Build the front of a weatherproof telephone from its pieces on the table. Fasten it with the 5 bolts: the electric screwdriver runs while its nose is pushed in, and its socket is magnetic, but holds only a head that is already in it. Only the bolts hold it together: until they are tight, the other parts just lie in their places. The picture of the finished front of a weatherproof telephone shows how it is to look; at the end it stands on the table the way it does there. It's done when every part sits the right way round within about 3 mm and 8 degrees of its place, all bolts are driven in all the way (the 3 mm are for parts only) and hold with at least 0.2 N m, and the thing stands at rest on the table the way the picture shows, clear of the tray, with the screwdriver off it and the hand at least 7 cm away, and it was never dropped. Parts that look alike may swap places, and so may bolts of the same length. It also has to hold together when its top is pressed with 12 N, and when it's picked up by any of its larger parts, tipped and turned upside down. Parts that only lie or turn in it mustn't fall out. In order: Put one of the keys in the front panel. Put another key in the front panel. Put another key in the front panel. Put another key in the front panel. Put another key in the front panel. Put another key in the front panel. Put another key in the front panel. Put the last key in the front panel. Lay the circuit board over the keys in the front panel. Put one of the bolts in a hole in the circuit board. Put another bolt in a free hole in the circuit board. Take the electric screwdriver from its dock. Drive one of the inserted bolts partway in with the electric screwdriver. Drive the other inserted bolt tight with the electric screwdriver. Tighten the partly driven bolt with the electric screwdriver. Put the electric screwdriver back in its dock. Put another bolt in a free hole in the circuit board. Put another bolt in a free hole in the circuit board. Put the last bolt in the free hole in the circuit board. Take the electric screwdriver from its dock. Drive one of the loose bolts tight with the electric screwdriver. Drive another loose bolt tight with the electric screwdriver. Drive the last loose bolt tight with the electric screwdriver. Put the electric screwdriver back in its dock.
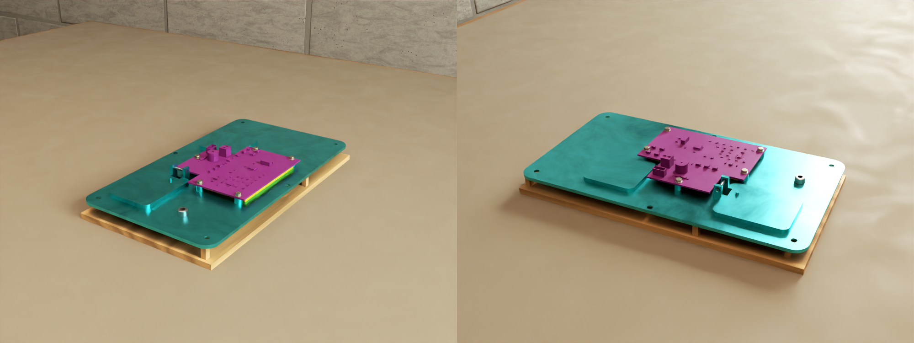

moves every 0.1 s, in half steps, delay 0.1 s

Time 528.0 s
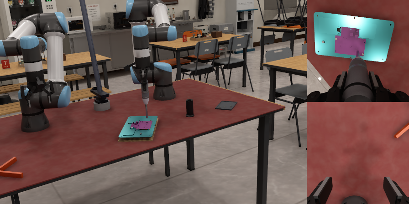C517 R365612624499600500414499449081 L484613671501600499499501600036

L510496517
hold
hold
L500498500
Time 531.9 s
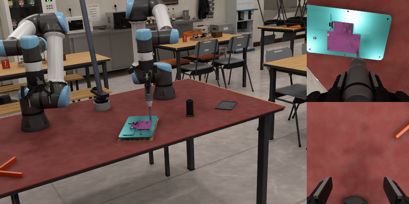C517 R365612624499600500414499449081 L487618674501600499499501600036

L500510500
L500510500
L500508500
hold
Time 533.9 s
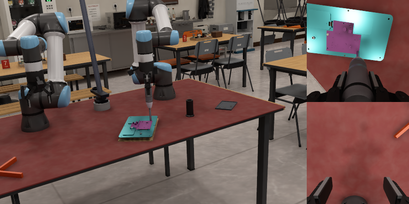C517 R365612624499600500414499449081 L487620674501600499498501600036

hold
hold
hold
hold
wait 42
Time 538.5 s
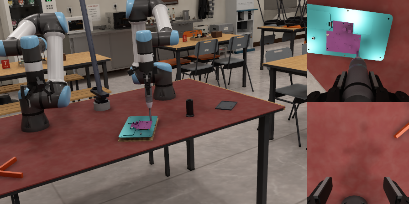C517 R365612624499600500414499449081 L487620674501600499499501600036

hold
hold
L502502501
L503482502
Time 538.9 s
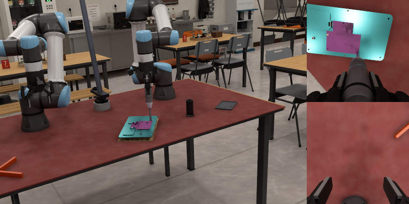C517 R365612624499600500414499449081 L487620674501600499499501600036

L512462507
L538448523
L563446536
L575452543
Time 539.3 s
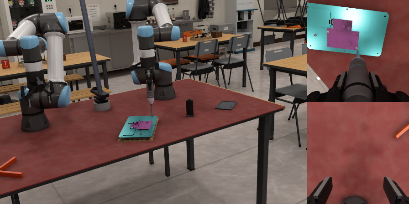C517 R365612624499600500414499449081 L491613677501600499499501600036

L583456546
L583458546
L583458546
L585458547
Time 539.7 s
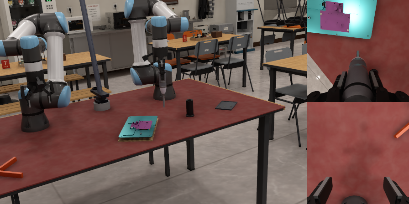C517 R365612624499600500414499449081 L508603686501600499499501600036

L585460547
L585462547502500497500
L583464546
L578472542
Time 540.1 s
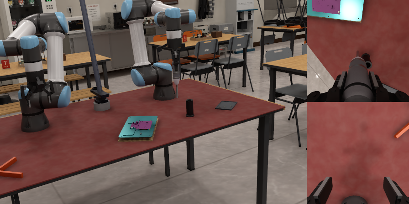C517 R365612624499600500414499449081 L527595697501600499499501600036

L567486537
L546514526
L524538515
L508552506
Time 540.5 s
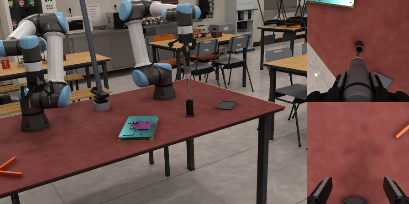C517 R365612624499600500414499449081 L541593704502600500499500600036

L500554500
L498552499
L497552500
L497554500
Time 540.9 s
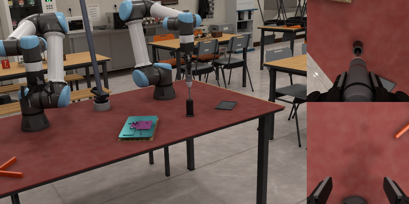C517 R365612624499600500414499449081 L542605705502600500499500600036

L497554500
L500546500
L502534501
L502524501
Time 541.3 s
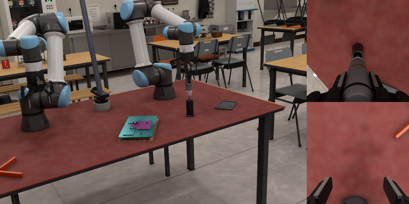C517 R365612624499600500414499449081 L542617705502600500499500600036

L500514500
L500506500
hold
hold
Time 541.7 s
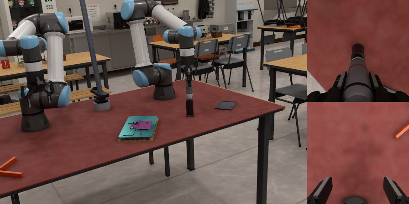C517 R365612624499600500414499449081 L542621705502600500499500600036

hold
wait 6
L498502499
L498508499
L500510500
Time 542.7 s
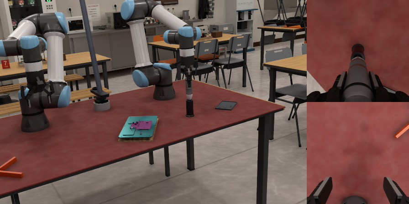C517 R365612624499600500414499449081 L542622705502600500499500600036

L500508500
L500508500
L500508500
L500510500
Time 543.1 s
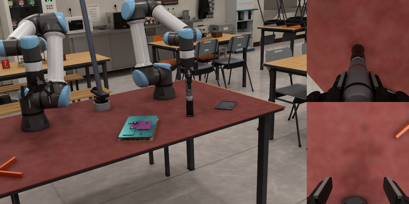C517 R365612624499600500414499449081 L542624705502600500499500600036

L500508500
L500498500
hold
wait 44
L500500500500500500526
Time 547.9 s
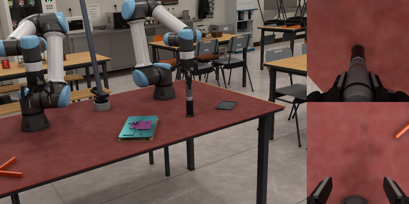C517 R365612624499600500414499449081 L542625705502600500499500600036

hold
hold
hold
hold
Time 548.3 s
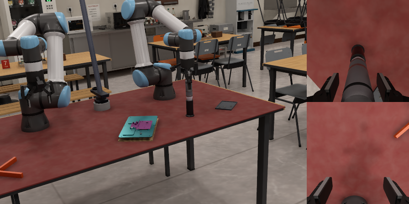C517 R365612624499600500414499449081 L542625705502600500499500600063

L500488500
L500474500
L500456500
L501440498
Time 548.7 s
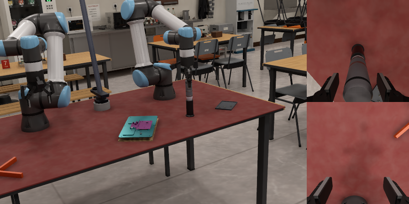C517 R365612624499600500414499449081 L541621705502600500499500600063

L503434500
L502434501502498501496
L509444504502480501500
L521460508500458500493
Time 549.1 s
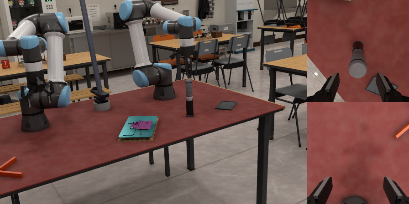C517 R365612624499600500414499449081 L542606705502600500497500600058

L528468513500442500500
L528466513500434500496
L531462512500430500500
L533462512500430500495
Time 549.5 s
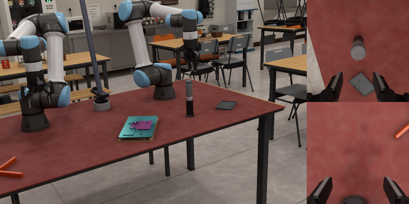C517 R365612624499600500414499449081 L548599708502600500453501588051

L535470513500430500500
L535478513500430500496
L535494516500430500500
L537510517500430500496
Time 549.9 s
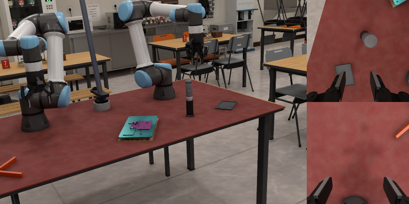C517 R365612624499600500414499449081 L556593711502600500414502552041

L538524516500428500500
L538528516500428500495
L540532517500430500500
L539534518501432498496
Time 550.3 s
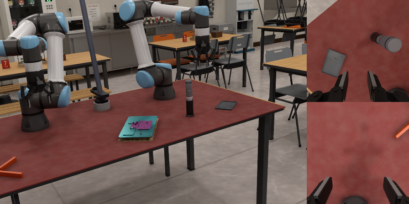C517 R365612624499600500414499449081 L564598715501600500400501500033

L537536517501430498500
L537534514500430497495
L538534516500428497500
L538532516498428499496
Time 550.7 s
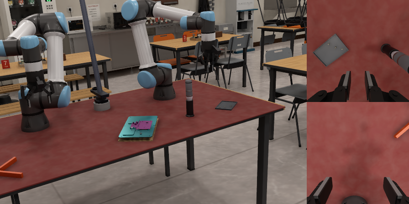C517 R365612624499600500414499449081 L572605718502600501414502449024

L535532516498430499500
L534534515501430498496
L529540514501430498500
L528544513500430497497
